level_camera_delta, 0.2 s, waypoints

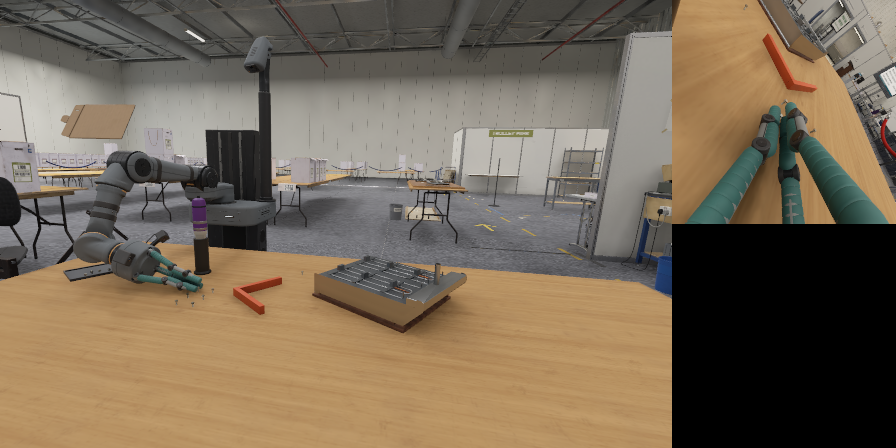R -343 307 752, 95 27 -19, 26 -96 -5, 10. Base. Camera 1086, 0 19 98, 100 -2 0

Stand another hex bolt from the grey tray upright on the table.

R500500500500500500504
